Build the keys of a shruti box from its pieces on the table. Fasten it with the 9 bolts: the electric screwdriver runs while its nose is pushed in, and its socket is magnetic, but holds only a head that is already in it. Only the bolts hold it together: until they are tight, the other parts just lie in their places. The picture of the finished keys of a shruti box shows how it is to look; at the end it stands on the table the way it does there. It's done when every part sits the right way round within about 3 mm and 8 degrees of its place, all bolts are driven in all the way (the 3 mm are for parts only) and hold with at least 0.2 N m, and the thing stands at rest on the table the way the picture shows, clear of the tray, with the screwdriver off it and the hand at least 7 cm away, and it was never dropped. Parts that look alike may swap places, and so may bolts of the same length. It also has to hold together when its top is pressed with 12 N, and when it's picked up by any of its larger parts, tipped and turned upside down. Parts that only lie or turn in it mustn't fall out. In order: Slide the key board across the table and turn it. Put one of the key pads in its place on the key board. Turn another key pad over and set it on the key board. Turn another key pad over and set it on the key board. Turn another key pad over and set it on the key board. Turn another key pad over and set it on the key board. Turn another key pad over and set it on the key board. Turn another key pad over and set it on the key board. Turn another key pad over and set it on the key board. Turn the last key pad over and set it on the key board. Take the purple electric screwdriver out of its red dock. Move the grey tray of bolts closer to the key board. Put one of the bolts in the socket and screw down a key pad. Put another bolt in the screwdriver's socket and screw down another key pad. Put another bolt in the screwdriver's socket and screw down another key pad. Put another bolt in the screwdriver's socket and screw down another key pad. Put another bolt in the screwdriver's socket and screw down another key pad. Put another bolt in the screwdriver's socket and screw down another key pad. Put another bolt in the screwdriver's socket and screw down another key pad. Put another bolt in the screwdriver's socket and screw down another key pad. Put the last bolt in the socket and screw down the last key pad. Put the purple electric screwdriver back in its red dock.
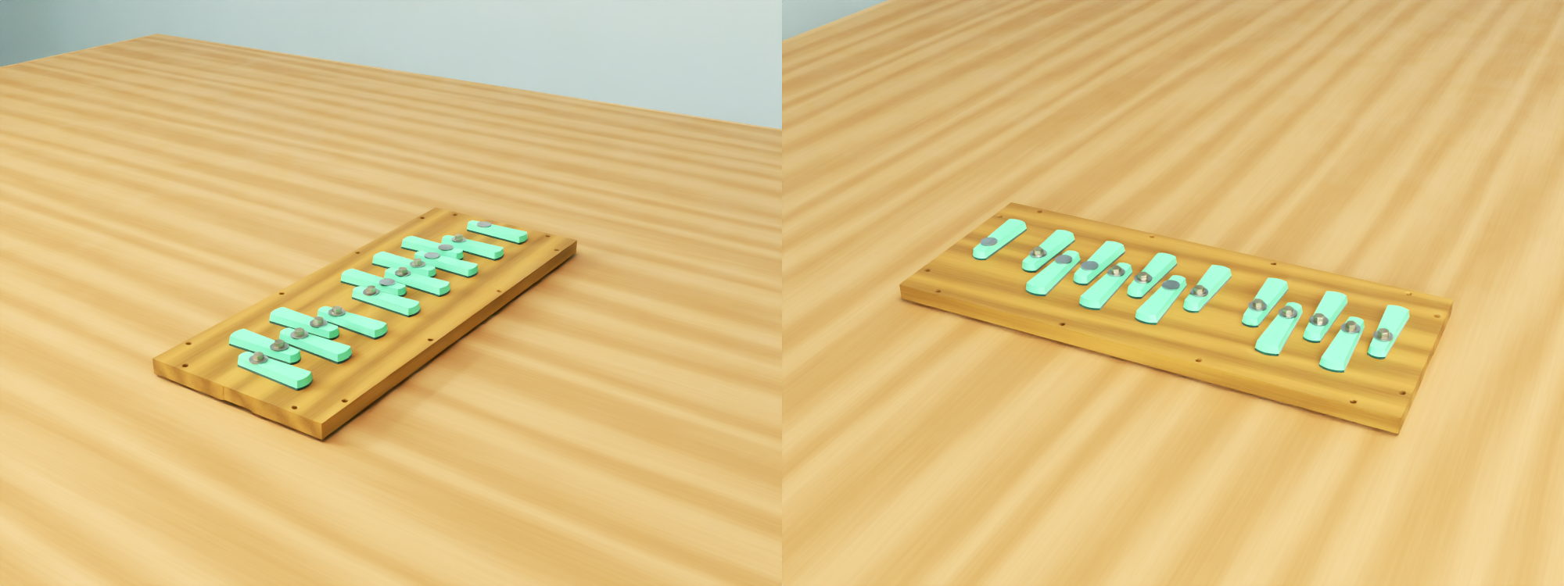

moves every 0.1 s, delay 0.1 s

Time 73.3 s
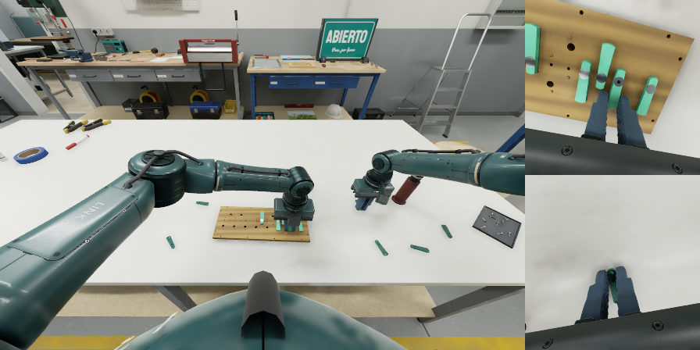C542 R595641354500600500400500503010e612548292 L526638331500600501600500496013e457561309 E500542

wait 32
L500501500500500500514
L500501500500500500506
hold
hold
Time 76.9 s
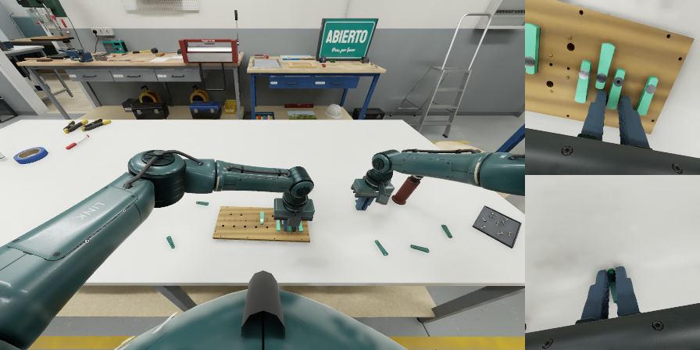C542 R595641354500600500400500503010e612548292 L526638331500600501600500496019e457561309 E500542

R500498500 L500499500
R500494500 L500495500
R500488499 L500489500e498491502
R498482498501499501500e506488495 L500482499499499499500
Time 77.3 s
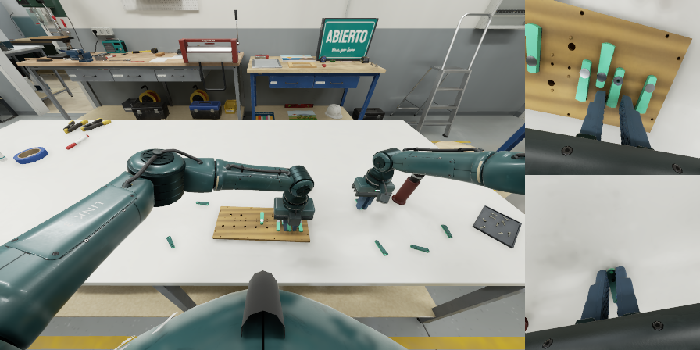C542 R595638354500600500400500503010e613547291 L526636330500600501600500496019e457559310 E500542

R495479496502498504500 L501479499498496497508
R490481491503496509500 L503480497496491492500
R485486486505494513500 L504483495494485488500
R481488484508493515500 L505485494491481485500
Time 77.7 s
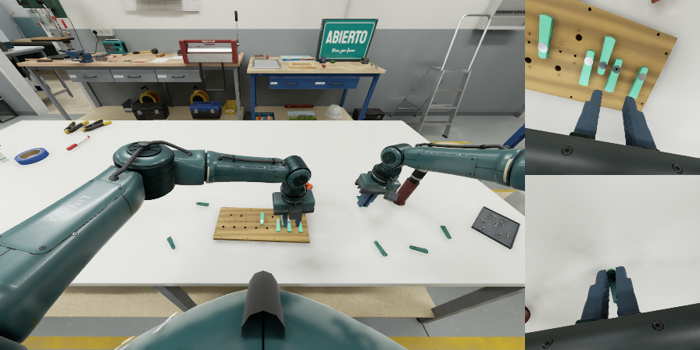C542 R589631349485599506401485495010e620544284 L527628329515599495598486514027e450557311 E500542

R479489481509492517500 L506488493488479483500
R479489479509492518500 L506488493486479483500
R479489480510492517500 L506488493485479484500
R478490480510492517500 L505488493484480485500
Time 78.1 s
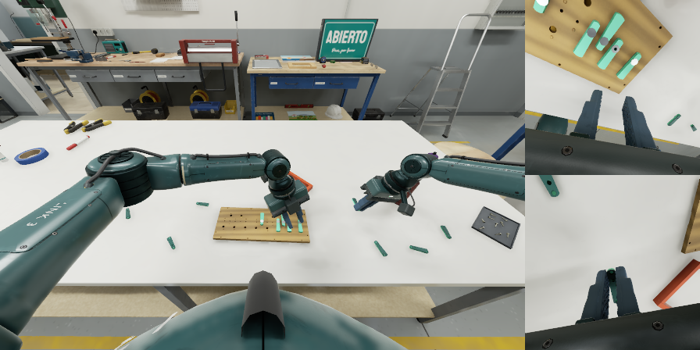C542 R581626341462591516408465481010e630546269 L529623326540591485584471545027e437563309 E500542

R478491480511492517500 L505488494482481486500
R479490479512493517500 L505487494481482486500e480516493
R480488479512493516500e510505472 L505486494479483486500
R480487479512493516500 L505484493478484486500
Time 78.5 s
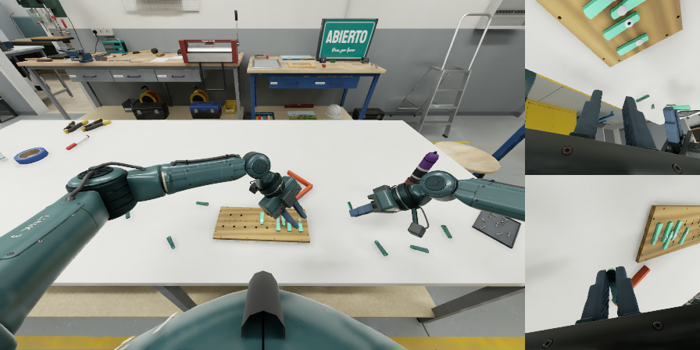C542 R570620331436572526425447461010e635549256 L532615323566570474558475578027e428570306 E500542

R480488480513494516500 L505484494477485487500
R480489479513495516500 L504486494476486488500
R483489482512495514500 L503488495479489489500
R489492489508497509500 L502492496486494493500
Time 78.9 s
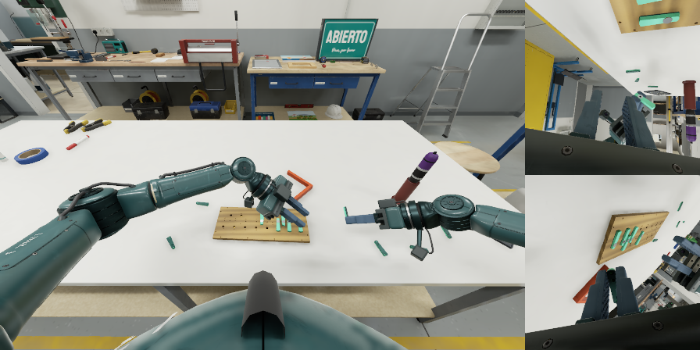C542 R562616323420551532440441446010e637551248 L533610320582548468539495592027e424579300 E500542

R494495495505499505500 L501496498492497496500
R496497497503499503500 L501497499495498498500
R496498496503499503500 L500497499495499498500
R496498496503499503500 L500497499495499497500
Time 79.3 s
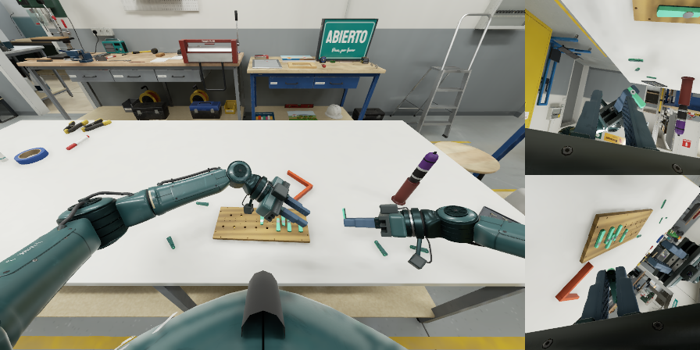C542 R561614321418546533444441443010e637551246 L533608320584543467536501593027e423581299 E500542

R496498496503499503500 L501497498495498498500
R495497495503499503500 L501497499495498498500
R495497495503499503500 L501497499495498497500e498502499
R496497496503499503500 L500497499495498498500
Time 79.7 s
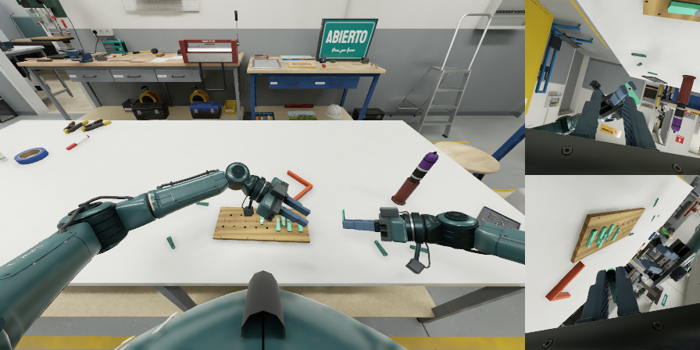C542 R559613319415540534447441439010e637552244 L534607319587537466534507594027e423583298 E500542

R497498496503499503500 L500496499494499498500
R496497496503499504500 L501496498494499497500
R495497495503499504500e499513490 L501497498494499497500
R496497495503500503500e499512489 L501497498494499498500
